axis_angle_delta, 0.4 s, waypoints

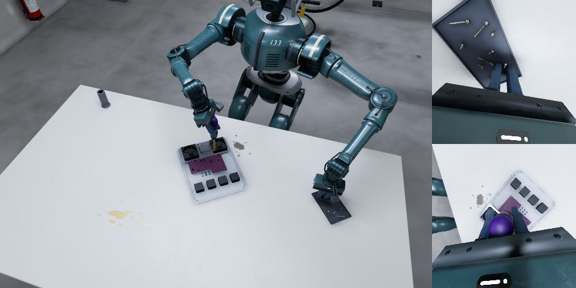R 517 36 229, -12 39 -91, 95 30 0, 32. L 405 504 15, 0 0 -100, 30 -96 0, 13. Base. Camera 1160 492 1136, -51 -36 -78, -58 82 0

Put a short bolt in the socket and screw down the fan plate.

right position: 0.0 0.0 0.1; gripper: 0.0
left position: 0.0 0.0 -0.2; gripper: 0.8
base: 0.0 0.0 0.0
